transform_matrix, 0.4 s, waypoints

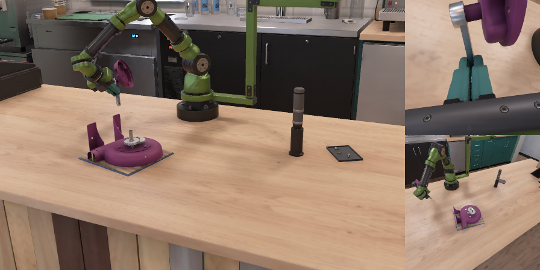R 151 -287 112, -73 10 -67, -26 87 41, 7. Camera 1647 826 614, -84 -41 -36, -43 90 -2
matrix: -0.628 -0.263 -0.733 0.151 -0.480 0.872 0.099 -0.287 0.613 0.413 -0.673 0.112; gripper: 0.007

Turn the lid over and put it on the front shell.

matrix: -0.601 -0.240 -0.762 0.157 -0.268 0.959 -0.090 -0.292 0.753 0.150 -0.641 0.123; gripper: 0.000
